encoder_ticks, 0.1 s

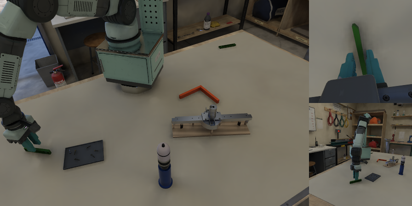R joints 10 63 -14 86 23 34 45, 516 -210 44, 0 0 -100, -99 -16 0, 22. Camera 799 422 670, -68 -28 -68, -32 94 -7
2164,2762,1888,3024,2309,2439,2564,22

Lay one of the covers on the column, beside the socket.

2160,2764,1885,3024,2309,2435,2569,22
